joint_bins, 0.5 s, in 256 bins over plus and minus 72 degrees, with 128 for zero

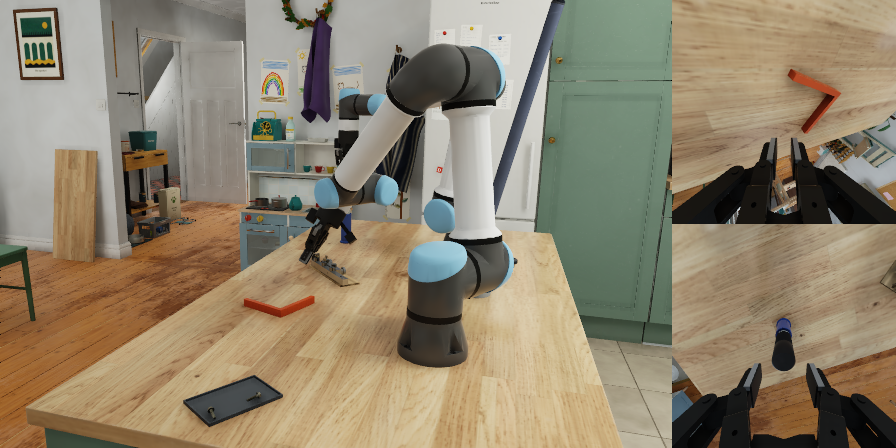R joints -21 -10 110 100 90 -1, 494 -443 275, 1 0 -100, 35 94 0, 50. L joints 34 8 128 143 124 36, 436 166 116, 39 41 -82, -15 91 38, 15. Camera -58 1540 522, 28 -94 -21, -96 -29 1

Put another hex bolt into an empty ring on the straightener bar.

128 128 128 128 128 128 151 106 121 135 116 133 90 46
